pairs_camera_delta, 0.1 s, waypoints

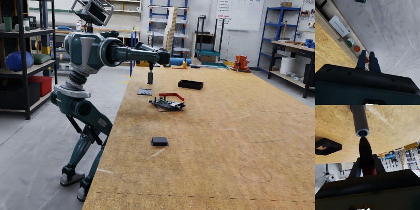R -43 -330 2194, 41 41 82, -83 -21 52, 34. L -365 -387 2398, -6 95 30, -72 -25 65, 12. Base. Camera 511, 6 -95 -30

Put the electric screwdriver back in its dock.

R: position x=-1 y=+9 z=+2 rotation rx=+0.1 ry=+0.0 rz=+0.0 grip=-33 | L: position x=+0 y=-1 z=-1 rotation rx=+0.1 ry=+0.0 rz=+0.1 | base forward=+0 left=+0 turn_left=+0.0
